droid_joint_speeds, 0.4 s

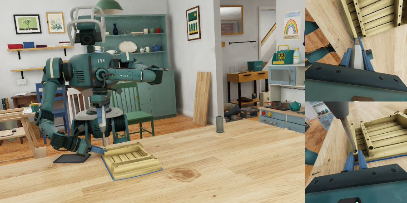R joints 38 7 -39 56 94 -76 91, 480 50 30, -21 88 -43, 97 23 -1, 13. L joints 80 23 -78 89 83 -95 -44, 479 59 181, -2 -6 -100, 94 -33 0, 30. Torso joints 384. Base. Camera 1716 162 447, -98 11 -16, 12 99 -8

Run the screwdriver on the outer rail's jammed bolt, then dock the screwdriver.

[0.00, 0.00, 0.00, 0.00, 0.00, 0.00, 0.00, 1.00, 0.00, 0.00, 0.00, 0.00, 0.00, 0.00, 0.00, 1.00, 0.000, 0.000, 0.000, 0.000]
